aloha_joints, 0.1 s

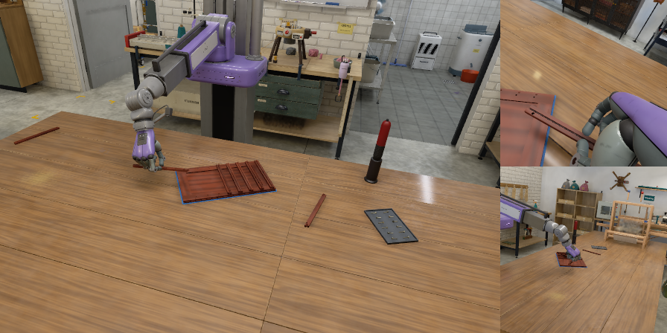R joints 2 78 140 25 -56 -14, 720 67 64, -22 29 -93, 97 16 -18, 0, tips 18 37 104, 19 58 104, 7 33 76, -8 29 69, -17 31 61. Torso joints 655. Base. Camera 1568 569 663, -83 -20 -52, -26 96 5
[0.042, 1.362, 0.140, 0.440, -0.975, -0.247, 0.00, 0.018, 0.037, 0.104, 0.019, 0.058, 0.104, 0.007, 0.033, 0.076, -0.008, 0.029, 0.069, -0.017, 0.031, 0.061, 0.655, 0.000, 0.000, 0.000]

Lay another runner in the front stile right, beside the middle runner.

[-0.028, 1.365, 0.129, 0.328, -0.892, 0.021, 0.00, 0.018, 0.039, 0.102, 0.020, 0.056, 0.103, 0.007, 0.033, 0.075, -0.008, 0.029, 0.067, -0.016, 0.031, 0.062, 0.655, 0.000, 0.000, 0.000]
